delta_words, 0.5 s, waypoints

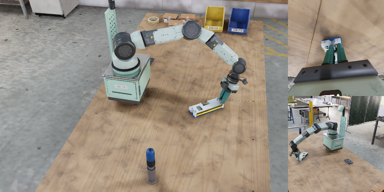R 399 1129 1276, -32 94 -13, 40 0 -92, 14. Camera 1183, -3 65 76, 100 5 0

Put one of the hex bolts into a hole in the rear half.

R right 1 down 2 near 1 tipaway 0 close 13
